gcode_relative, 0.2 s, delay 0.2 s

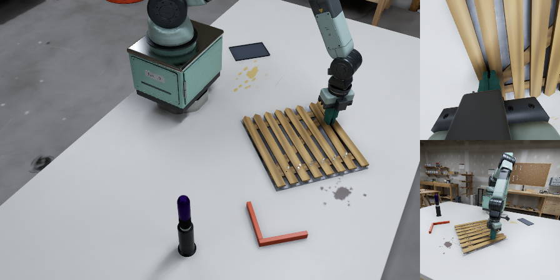R 509 127 34, -1 0 -100, -71 -70 0, 5. Camera 681 -920 958, -36 59 -72, 85 52 0

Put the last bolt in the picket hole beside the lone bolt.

G91 G1 X-0.2 Y0.2 Z3.0 A0.0 B0.0 C0.0 S5.5
